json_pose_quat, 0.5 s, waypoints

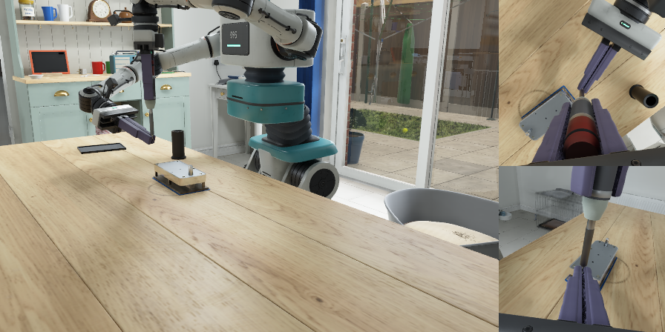R 453 93 856, -48 81 -35, 86 51 0, 2. L 447 104 980, -1 0 -100, -38 -92 0, 31. Base. Camera 763 1348 1112, -43 -87 -26, -90 44 0
{"right": {"position": [0.453, 0.093, 0.856], "rotation": [0.494, -0.409, -0.713, -0.282], "gripper": 0.002}, "left": {"position": [0.447, 0.104, 0.980], "rotation": [0.001, -0.981, 0.195, 0.003], "gripper": 0.031}, "base": [0.000, 0.000, 0.000]}

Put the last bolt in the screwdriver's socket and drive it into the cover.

{"right": {"position": [0.452, 0.093, 0.857], "rotation": [0.495, -0.409, -0.713, -0.282], "gripper": 0.000}, "left": {"position": [0.445, 0.106, 0.980], "rotation": [-0.001, -0.789, 0.614, 0.000], "gripper": 0.000}}
